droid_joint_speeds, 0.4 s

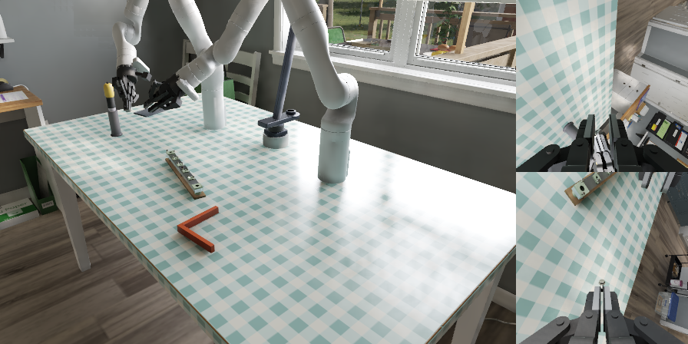R joints -26 24 12 128 -63 56 -145, 434 -335 931, 37 58 -73, 66 39 64, 2. L joints 80 32 21 119 -28 -23 -110, 411 -179 961, 62 -54 -57, 66 -3 75, 15. Camera 981 1032 1339, -59 -68 -44, -76 65 -1

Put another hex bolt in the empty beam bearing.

[0.15, 0.07, -0.15, 0.01, -0.37, -0.03, -0.05, 1.00, -0.15, 0.33, -0.27, -0.17, -0.12, -0.55, -0.49, 0.82]
